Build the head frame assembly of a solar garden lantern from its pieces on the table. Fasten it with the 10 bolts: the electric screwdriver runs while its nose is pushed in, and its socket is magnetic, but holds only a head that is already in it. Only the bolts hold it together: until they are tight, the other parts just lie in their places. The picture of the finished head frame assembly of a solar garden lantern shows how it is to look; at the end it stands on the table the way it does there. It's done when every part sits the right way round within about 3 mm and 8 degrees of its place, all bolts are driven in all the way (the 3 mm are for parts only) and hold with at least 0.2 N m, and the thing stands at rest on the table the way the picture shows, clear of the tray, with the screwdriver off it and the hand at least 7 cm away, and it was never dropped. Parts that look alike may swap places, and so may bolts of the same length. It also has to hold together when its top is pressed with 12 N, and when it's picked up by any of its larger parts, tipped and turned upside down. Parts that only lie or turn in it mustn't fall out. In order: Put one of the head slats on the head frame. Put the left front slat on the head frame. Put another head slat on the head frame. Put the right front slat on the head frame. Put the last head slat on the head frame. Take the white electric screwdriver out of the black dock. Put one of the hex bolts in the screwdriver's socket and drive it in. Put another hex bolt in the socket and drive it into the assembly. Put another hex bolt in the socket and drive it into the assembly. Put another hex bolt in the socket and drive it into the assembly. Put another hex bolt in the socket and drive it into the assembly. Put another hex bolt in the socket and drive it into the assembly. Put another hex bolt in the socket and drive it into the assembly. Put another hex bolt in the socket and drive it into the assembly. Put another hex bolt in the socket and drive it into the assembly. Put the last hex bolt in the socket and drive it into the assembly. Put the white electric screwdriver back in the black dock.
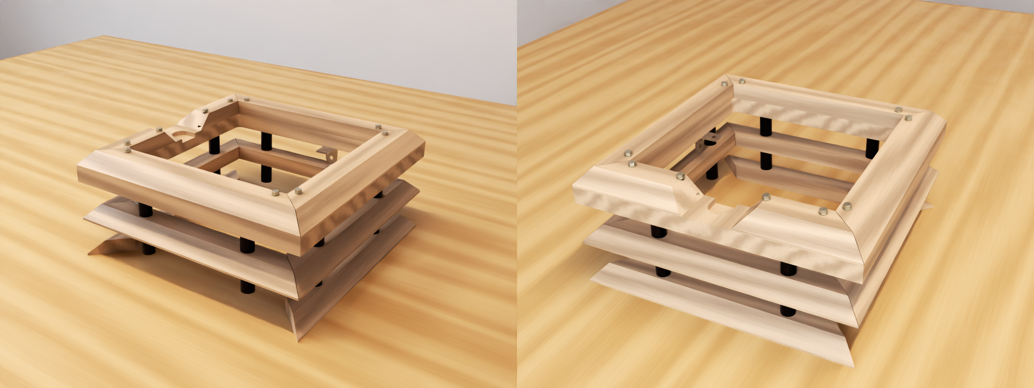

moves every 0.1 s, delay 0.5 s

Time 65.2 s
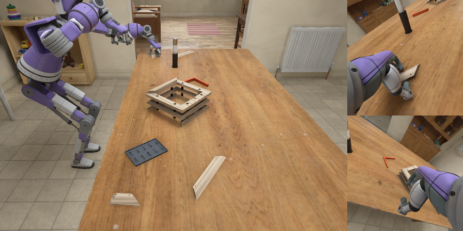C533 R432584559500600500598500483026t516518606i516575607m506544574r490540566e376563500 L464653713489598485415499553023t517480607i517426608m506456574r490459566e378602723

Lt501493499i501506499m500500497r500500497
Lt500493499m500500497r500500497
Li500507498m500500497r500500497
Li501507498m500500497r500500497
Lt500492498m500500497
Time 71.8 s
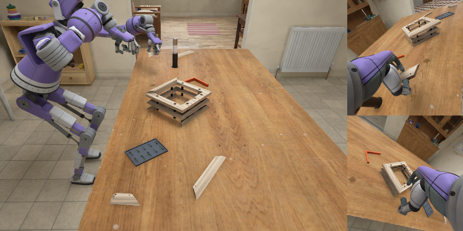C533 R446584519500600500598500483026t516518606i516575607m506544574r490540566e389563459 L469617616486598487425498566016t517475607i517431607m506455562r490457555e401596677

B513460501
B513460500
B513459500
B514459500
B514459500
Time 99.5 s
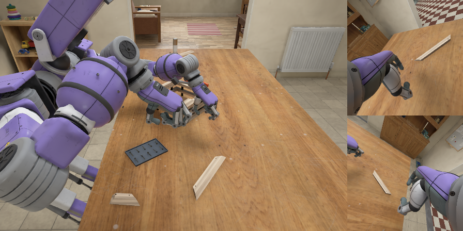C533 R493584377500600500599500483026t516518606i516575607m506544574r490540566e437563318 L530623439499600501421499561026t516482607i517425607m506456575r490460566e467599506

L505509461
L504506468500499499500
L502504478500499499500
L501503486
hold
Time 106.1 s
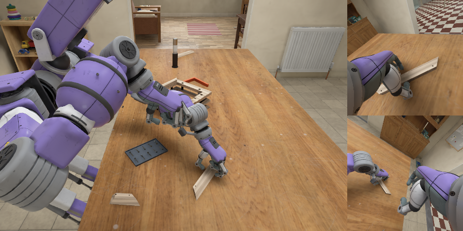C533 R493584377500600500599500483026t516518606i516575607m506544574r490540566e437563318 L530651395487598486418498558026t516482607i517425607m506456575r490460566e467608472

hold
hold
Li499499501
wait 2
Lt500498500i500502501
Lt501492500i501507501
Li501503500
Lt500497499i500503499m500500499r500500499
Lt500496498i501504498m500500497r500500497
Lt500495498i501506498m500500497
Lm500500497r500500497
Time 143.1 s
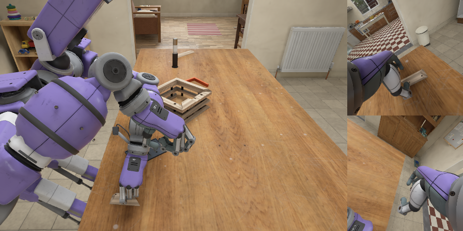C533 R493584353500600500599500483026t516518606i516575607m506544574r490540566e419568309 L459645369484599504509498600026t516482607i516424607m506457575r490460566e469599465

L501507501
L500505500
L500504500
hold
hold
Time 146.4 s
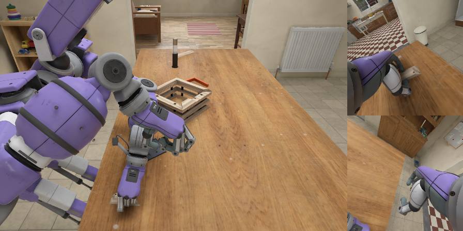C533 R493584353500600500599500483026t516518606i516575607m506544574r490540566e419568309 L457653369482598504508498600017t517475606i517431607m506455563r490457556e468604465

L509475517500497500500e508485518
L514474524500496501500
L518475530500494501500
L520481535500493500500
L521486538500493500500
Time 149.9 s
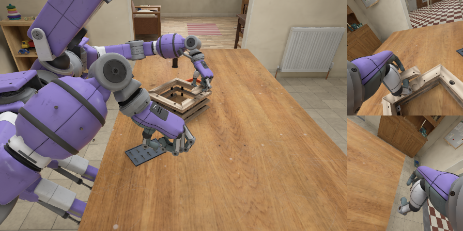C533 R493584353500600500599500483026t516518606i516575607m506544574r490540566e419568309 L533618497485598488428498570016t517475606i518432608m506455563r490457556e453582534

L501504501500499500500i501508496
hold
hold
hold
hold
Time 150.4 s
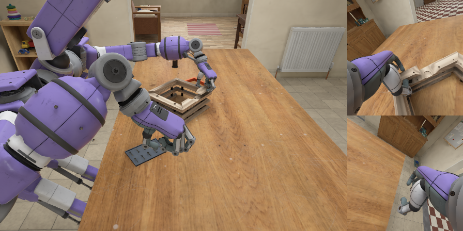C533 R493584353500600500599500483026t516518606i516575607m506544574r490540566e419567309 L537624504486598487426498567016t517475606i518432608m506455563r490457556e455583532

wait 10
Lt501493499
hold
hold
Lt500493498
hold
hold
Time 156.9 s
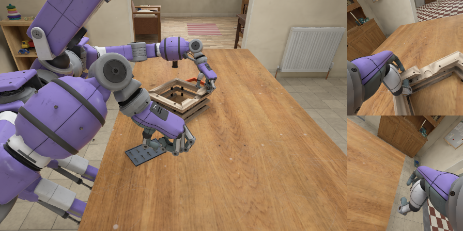C533 R493584353500600500599500483026t516518606i516575607m506544574r490540566e419567309 L537624504486598487425498566016t518475607i518432608m506455563r490457556e455584532

L498503502
L497502502
L498502501
L498502501
L499502500
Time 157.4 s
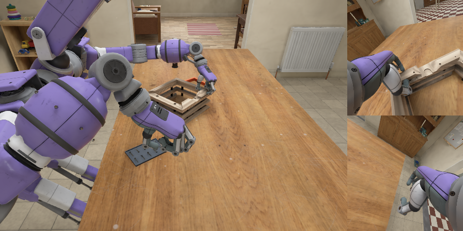C533 R493584353500600500599500483026t516518606i516575607m506544574r490540566e419567309 L537628504486598485426500567016t518475607i518432608m506455563r490457556e455585532

L499502500
L500502500
hold
hold
hold
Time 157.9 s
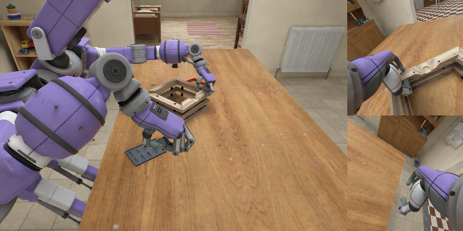C533 R493584353500600500599500483026t516518606i516575607m506544574r490540566e419567309 L536629505486598485426500567016t518475607i518432608m506455563r490457556e454586533

hold
hold
hold
hold
hold
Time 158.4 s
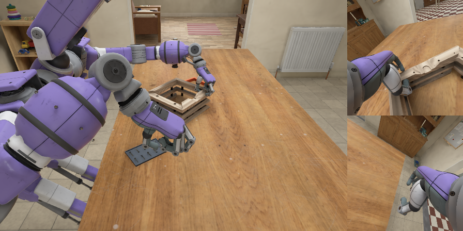C533 R493584353500600500599500483026t516518606i516575607m506544574r490540566e419567309 L536629505486598485426500567016t517475607i517432607m506455563r490457556e454586532

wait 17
Li501509495
hold
hold
hold
hold
hold
hold
hold
hold
hold
hold
hold
hold
hold
hold
L500501500
L500502500
hold
hold
hold
Li501508496
hold
hold
hold
Lt500494499i501508497
Lt500497500i500503499
Lt500501500i500499500
hold
Lt500502500i500498500
Lt500503500i500497500
Lt499504500i499495500
Lt499505500i499494501m500501505r500502504
Li499497501m500502507r500501505
Lm500501508r500500507
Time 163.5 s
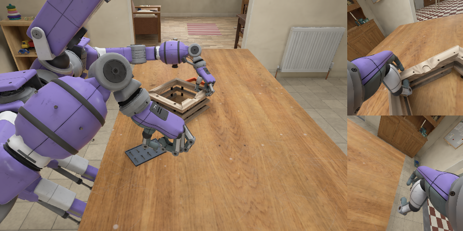C533 R493584353500600500599500483026t516518606i516575607m506544574r490540566e419567309 L536630505486598485426500567020t517477607i517430606m506455563r490457556e454586532

Lm500500506r500501506
L500499500m500500503r500501505
L500499500m500500503
L500495500m500499504
L500491500
L502485502501500498500
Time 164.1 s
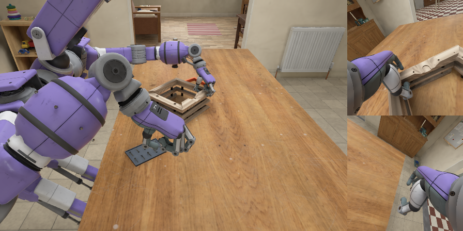C533 R493584353500600500599500483026t516518606i516575607m506544574r490540566e419567309 L536630505486598485426500567026t516482607i516425607m506457571r490459563e454586532

L504479505503500497500m500500499
L509475512507500495500
L515474518510500492500
L516478518509500492500
L512485514507499494500
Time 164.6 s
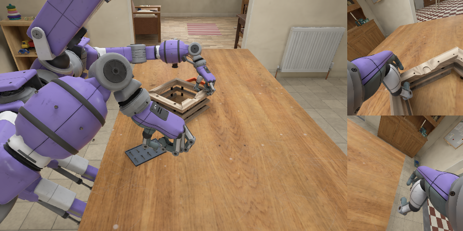C533 R493584353500600500599500483026t516518606i516575607m506544574r490540566e419567309 L537626505487598485426500567027t516482607i516425608m506456575r490460566e454585533

L507493509504499497500
L503498504502500499500
hold
L500500499
hold
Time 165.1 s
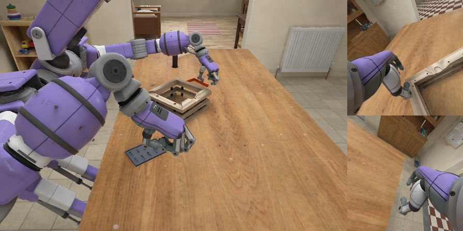C533 R493584353500600500599500483026t516518606i516575607m506544574r490540566e419567309 L543615513499600498425500566027t516482607i516425608m507456574r490460566e456579532

hold
hold
hold
hold
hold
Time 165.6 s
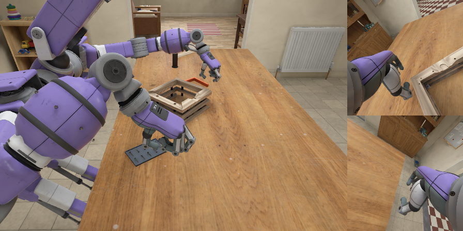C533 R493584353500600500599500483026t516518606i516575607m506544574r490540566e419567309 L544614514499600500425500567027t516482607i516425608m507456574r490460566e456578531

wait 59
L500500501
L497500504
L494500508500501500500
L489501516500502500500
L484502524500502500500e485499516
L479503530500503500500
L474503536500503500500
L473503537500504500500
L473504536500504500500
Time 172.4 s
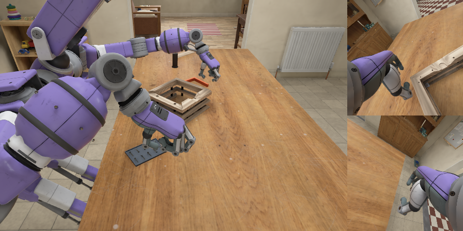C533 R493584353500600500599500483026t516518606i516575607m506544574r490540566e419567309 L543614516500600500426500567027t516482607i516425608m507456574r490460566e454578533

L478503531499503500500
L480503527500503500500
L486502520
L491501512500501501500
L496501506
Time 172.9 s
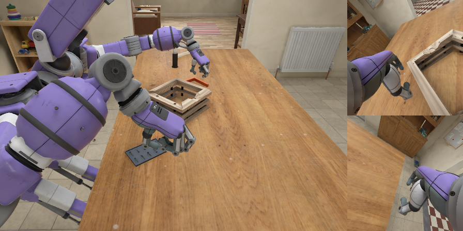C533 R493584353500600500599500483026t516518606i516575607m506544574r490540566e420568309 L529616535500600500431500572027t516482607i516425608m507456574r490460566e444579543

hold
hold
hold
hold
hold
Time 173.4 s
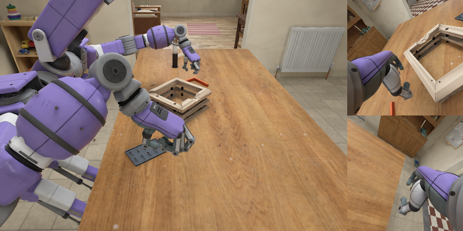C533 R493584353500600500599500483026t516518606i516575607m506544574r490540566e420568309 L523617545500600500433500574027t516482607i516425608m507456574r490460566e440579546

hold
B500501500
B500502500
L500500500 B501504500
B501507500
B501509500
B501511500
B502513500
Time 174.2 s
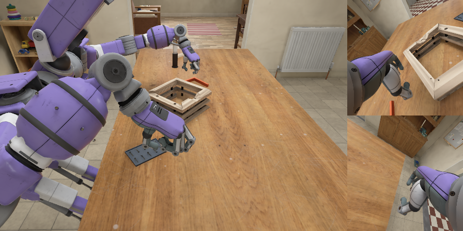C533 R493584353500600500599500483026t516518606i516575607m506544574r490540566e420568310 L523617545500600500433500574027t516482607i516425608m507456574r490460566e440579546

B502514500
B503516500
B503518500
B503520500
B503523500
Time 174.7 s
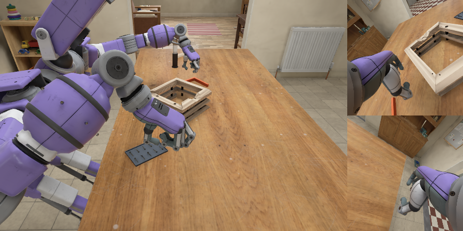C533 R494584359500600500599500483026t516518606i516575607m506544574r490540566e420568315 L524617551500600500433500574027t516482607i516425608m507456574r490460566e440579551

B503524500
B503526500
B504526500
B504528500
B504530500
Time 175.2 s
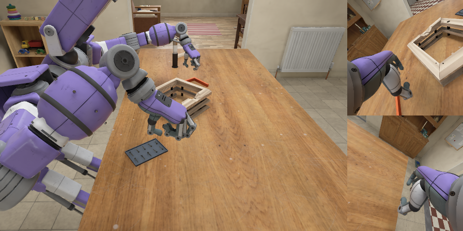C533 R495584368500600500599500483026t516518606i516575607m506544574r490540566e422568325 L525617560500600500433500574027t516482607i516425608m507456574r490460566e442579561

B504532500
B505533500
B505534500
B505535500
B505536500
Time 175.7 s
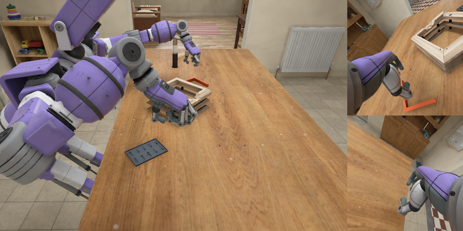C533 R497584382500600500599500483026t516518606i516575607m506544574r490540566e424568339 L527617575500600500433500574027t516482607i516425608m507456574r490460566e444579576

B505537500
B506539500
B506539500
B506540500
B505540500
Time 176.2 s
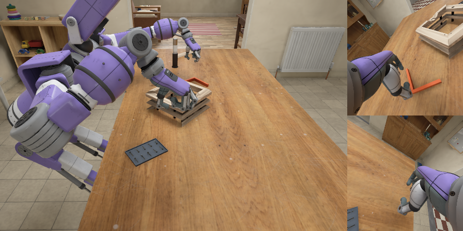C533 R500584403500600500599500483026t516518606i516575607m506544574r490540566e426568358 L530617595500600500433500574027t516482607i516425608m507456574r490460566e446579594

B505540500
B506541500
B506541500
B506541500
B506542500
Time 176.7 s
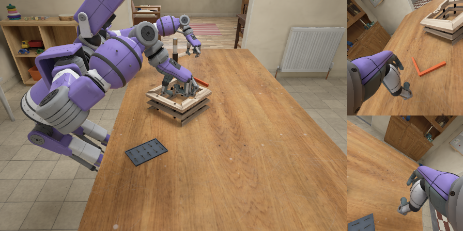C533 R503584424500600500599500483026t516518606i516575607m506544574r490540566e429568379 L533617616500600500433500574027t516482607i516425608m507456574r490460566e449579615

B506541500
B506542500
B506542500
B506541500
B506541500
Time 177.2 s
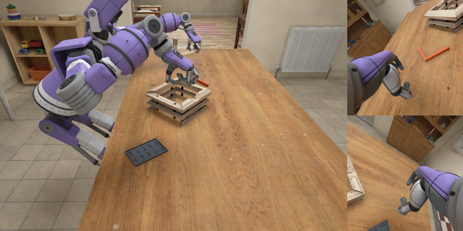C533 R506584444500600500599500483026t516518606i516575607m506544574r490540566e432568401 L535617636500600500433500574027t516482607i516425608m507456574r490460566e452579637

B505540500
B505539500
B505539499
B506538499
B506538500
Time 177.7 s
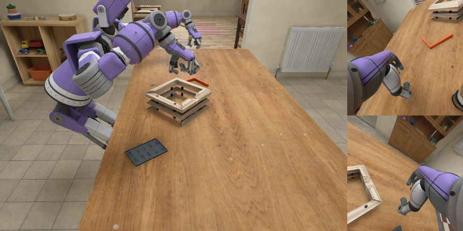C533 R509584466500600500599500483026t516518606i516575607m506544574r490540566e436568423 L539617658500600500433500574027t516482607i516425608m507456574r490460566e456579659

B505537501
B505535500
B505534500
B504532500
B504532500
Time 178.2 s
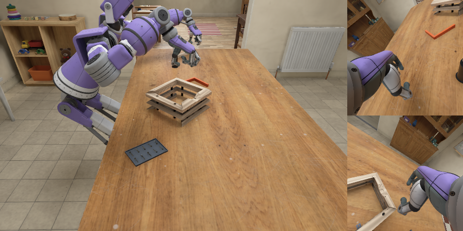C533 R512584486500600500599500483026t516518606i516575607m506544574r490540566e438568443 L542617678500600500433500574027t516482607i516425608m507456574r490460566e459579680

B504530500
B504529500
B504526500
B504525500
B503523500
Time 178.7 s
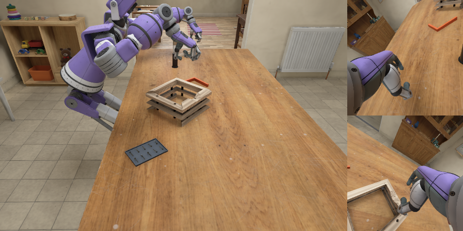C533 R514584504500600500599500483026t516518606i516575607m506544574r490540566e441568461 L544617697500600500433500574027t516482607i516425608m507456574r490460566e461579697

B503522500
B503520500
B503518500
B502517500
B502515500
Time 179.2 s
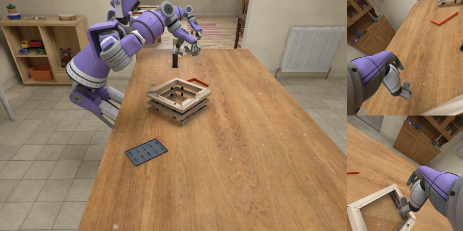C533 R516584519500600500599500483026t516518606i516575607m506544574r490540566e443568475 L546617712500600500433500574027t516482607i516425608m507456574r490460566e463579711

B502512500
B502510500
B501508500
B501506500
B500504500
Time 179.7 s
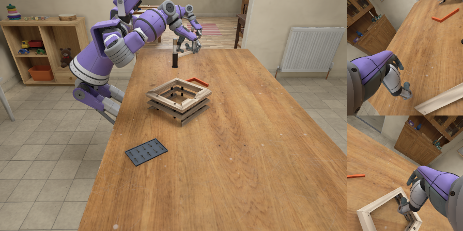C533 R517584528500600500599500483026t516518606i516575607m506544574r490540566e444568485 L547617720500600500433500574027t516482607i516425608m507456574r490460566e464579721

B500502500
hold
hold
hold
hold
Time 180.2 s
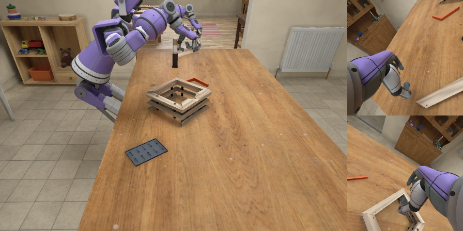C533 R518584532500600500599500483026t516518606i516575607m506544574r490540566e445568489 L548617724500600500433500574027t516482607i516425608m507456574r490460566e465579725

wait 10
L496503501
L491507503
L482513506
L474519508
L469523510
L468523511
L474519509
